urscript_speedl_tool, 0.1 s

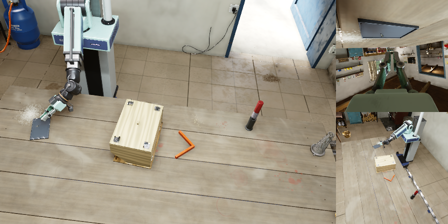R -579 1260 1007, -66 52 -54, 59 -9 -80, 6. Base. Camera 1339, 6 75 65, 100 -8 0

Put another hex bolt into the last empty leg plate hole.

speedl(in_tool([0.012, 0.087, -0.216, 0.31, 0.25, 0.75]), a=5)
rq_move(254)
set_base([0.000, 0.000, 0.00])
